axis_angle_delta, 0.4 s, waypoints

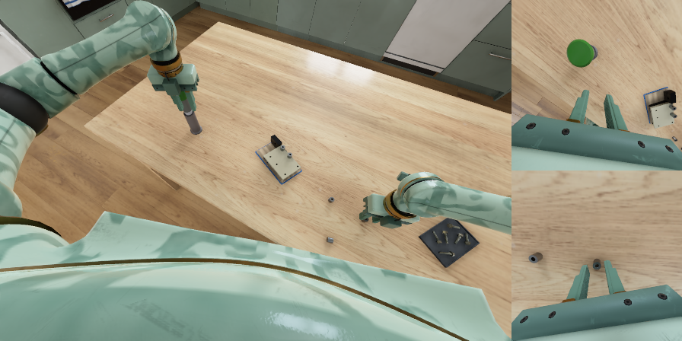R 319 -305 35, 0 0 -100, -6 -100 0, 28. L 510 301 191, 0 0 -100, 19 -98 0, 29. Base. Camera 126 12 601, 45 9 -89, 19 -98 0

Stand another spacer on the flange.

right position: -0.1 -0.1 -1.5
left position: 0.1 -0.1 0.0; rotation: 0.80 -0.54 0.26 0.2
base: 0.0 0.0 0.0
